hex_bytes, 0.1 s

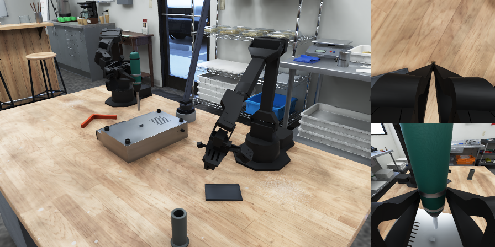R -194 299 1074, 78 33 -53, -56 1 -83, 37. L 66 542 827, -23 93 29, 32 -21 92, 2. Camera 587, -1 41 91, 100 2 0

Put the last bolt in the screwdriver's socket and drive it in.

87074A88A81D8027E797E8DC87785174187C8BAFFF
